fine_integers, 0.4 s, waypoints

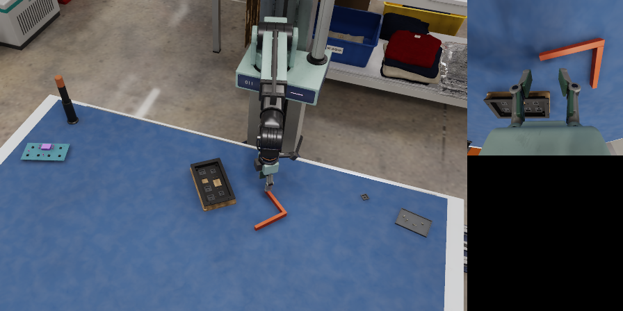R 568 130 78, 0 -2 -100, 80 60 -1, 49. Base. Camera 1594 343 1390, -63 -21 -75, -33 95 1
56807,13042,7831,14071,27999,-308,4910,0,0,0

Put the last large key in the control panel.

51446,29564,7491,14081,28013,-120,4912,-1,8,0
